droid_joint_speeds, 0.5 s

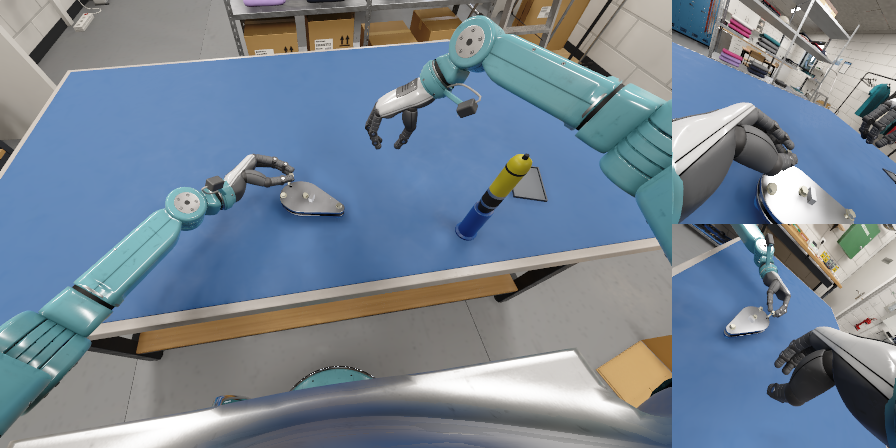R joints 82 39 -72 72 101 -64 -46, 598 -187 892, 0 0 -100, 33 94 0, 25, tips 15 27 124, 24 67 126, 6 67 125. L joints 41 28 -47 78 99 -20 16, 590 40 833, 1 -94 -33, -100 -1 -1, 6, tips 15 -37 124, 21 -57 125, 4 -59 125. Torso joints 256. Base. Head -8 58. Camera 157 -10 1296, 52 -7 -85, -14 -99 0

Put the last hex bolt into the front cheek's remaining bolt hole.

[0.00, 0.00, 0.00, 0.00, 0.00, 0.00, 0.00, 0.73, 0.000, 0.000, 0.000, 0.000, 0.000, 0.000, 0.000, 0.000, 0.000, -0.06, -0.08, 0.12, -0.07, 0.15, -0.07, -0.22, 0.98, 0.000, 0.000, 0.000, 0.000, 0.000, 0.000, 0.000, 0.000, 0.000, 0.000, 0.000, 0.000, 0.000, 0.00, 0.00]
